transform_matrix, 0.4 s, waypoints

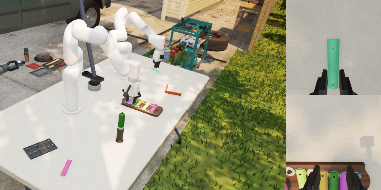R 375 -90 87, 0 0 -100, -100 -4 0, 45. L 234 661 55, 0 0 -100, 35 94 0, 20. Camera 1058 -1475 1010, -35 80 -49, 88 46 12
right matrix: 0.041 -0.999 0.002 0.375 -0.999 -0.041 0.000 -0.090 0.000 -0.002 -1.000 0.087; gripper: 0.045
left matrix: -0.936 0.352 0.003 0.234 0.352 0.936 -0.004 0.661 -0.004 -0.003 -1.000 0.055; gripper: 0.020

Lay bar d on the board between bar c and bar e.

right matrix: 0.041 -0.999 0.001 0.375 -0.999 -0.041 0.000 -0.090 0.000 -0.001 -1.000 0.087
left matrix: -0.936 0.352 0.004 0.235 0.352 0.936 0.002 0.660 -0.003 0.003 -1.000 0.048
